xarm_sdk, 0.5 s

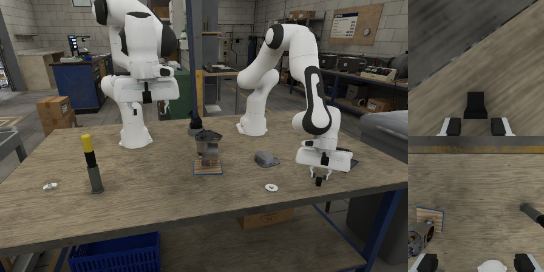R 558 -256 1099, 0 0 -100, 0 -100 0, 80. L 629 397 792, 35 -24 -91, -59 -81 0, 31. Camera 1310 -239 1325, -89 20 -40, 22 98 -1
right.set_servo_cartesian([558.2, -256.2, 1098.8, -180.0, -0.1, 0.0])
right.set_gripper_position(850)
left.set_servo_cartesian([629.0, 397.0, 791.8, -179.7, -25.0, -36.0])
left.set_gripper_position(333)

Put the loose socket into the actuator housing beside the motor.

right.set_servo_cartesian([558.2, -256.1, 1098.8, -179.9, 0.0, 0.0])
left.set_servo_cartesian([631.1, 395.8, 782.1, -180.1, -25.3, -35.8])
